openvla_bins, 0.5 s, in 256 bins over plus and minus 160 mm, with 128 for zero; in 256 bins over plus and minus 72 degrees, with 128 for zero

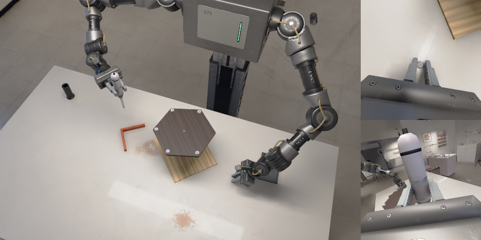R -254 -124 1298, 60 66 -46, -80 50 -32, 34. L 257 280 1473, -49 42 76, 15 -82 55, 17. Base. Camera 1402, -3 -56 -83

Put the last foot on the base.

128 128 128 128 128 128 0 127 119 116 128 128 128 31 128 128 128
